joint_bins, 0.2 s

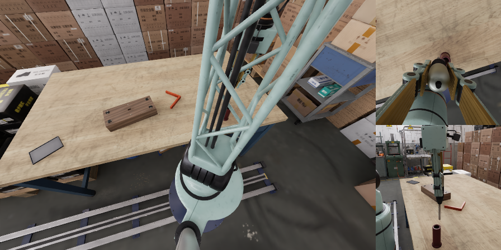R joints 84 2 135 5 42 -15, 91 -427 279, 6 -2 -100, -95 -30 -5, 35. Torso joints 9. Base. Camera 17 148 668, 29 -49 -82, -86 -51 0

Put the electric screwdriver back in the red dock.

132 125 132 123 124 132 34 128 128 128 128
